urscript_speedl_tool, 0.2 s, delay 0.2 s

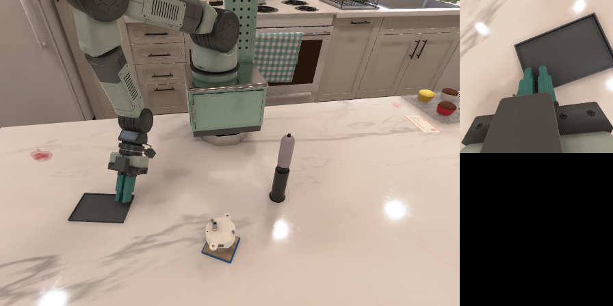R -289 574 495, -15 77 -63, -97 0 23, 11. Camera 596, 1 63 77, 100 -2 0

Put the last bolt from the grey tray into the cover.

speedl(in_tool([0.000, 0.000, 0.000, 0.00, 0.00, 0.00]), a=5)
rq_move(255)
